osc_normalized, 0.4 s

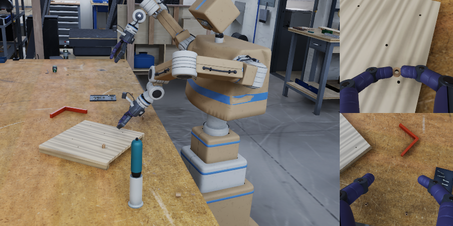R 426 -321 1049, 53 0 -85, 0 -100 0, 70, tips 0 -44 146, 0 43 147. L 495 -8 820, 60 -29 -75, -42 -91 1, 8, tips 0 13 130, 0 -12 130. Base. Camera 890 1405 1440, -39 -85 -35, -92 39 5

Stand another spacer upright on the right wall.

[0.000, 0.000, 0.000, 0.000, 0.000, 0.000, -0.12, 0.000, 0.000, 0.000, 0.000, 0.000, 0.000, 0.003, 0.007, -0.127, 0.000, 0.000, 0.000, 1.00, 0.000, 0.000, 0.000, 0.000, 0.000, 0.000, 0.000, 0.000, 0.000]
